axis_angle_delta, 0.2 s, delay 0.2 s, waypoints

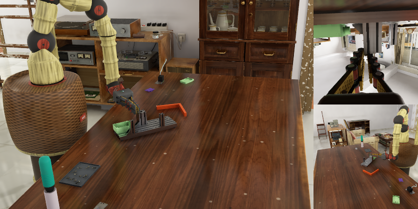R 478 15 100, 69 -72 -8, 73 69 0, 6. Base. Camera 1052 -1520 809, -27 88 -39, 96 27 -4

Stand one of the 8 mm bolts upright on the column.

position: 0.1 0.0 0.0; rotation: -0.71 0.13 0.69 0.2; gripper: 1.2
base: 0.0 -0.1 0.0
